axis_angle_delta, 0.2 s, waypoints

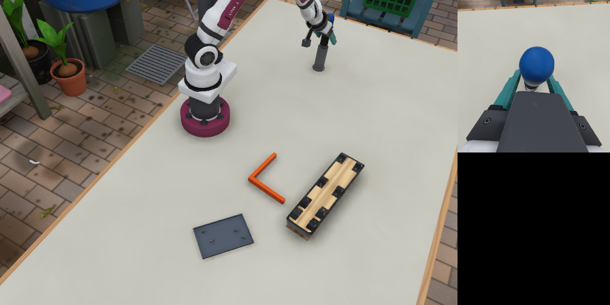R 244 467 896, 14 63 -77, 98 -22 0, 55. Camera 539 -804 1764, -31 55 -78, 87 49 1

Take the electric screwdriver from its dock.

position: 0.0 0.0 0.0; gripper: 1.7
